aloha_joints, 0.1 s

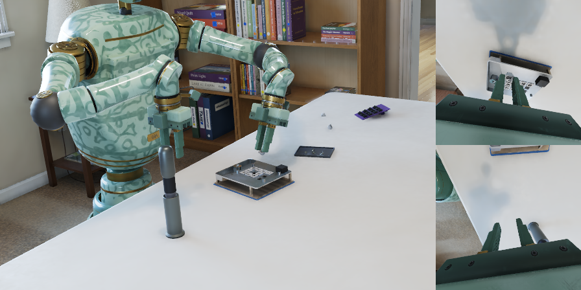R joints 85 53 -70 118 128 -124 17, 451 -237 923, -1 0 -100, 100 -2 -1, 33. L joints 80 29 -77 88 115 -92 -17, 523 66 843, -9 -36 -93, 98 -17 -3, 17. Torso joints 256. Base. Camera 1481 -1357 1476, -58 74 -34, 80 59 -8
[1.404, 0.505, -1.348, 1.536, 2.012, -1.597, -0.305, 0.15, 1.482, 0.931, -1.230, 2.052, 2.230, -2.170, 0.288, 0.30, 0.256, 0.000, 0.000, 0.000]

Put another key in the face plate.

[1.363, 0.409, -1.301, 1.430, 1.991, -1.522, -0.388, 0.12, 1.482, 0.930, -1.230, 2.052, 2.231, -2.170, 0.289, 0.30, 0.256, 0.000, 0.000, 0.000]
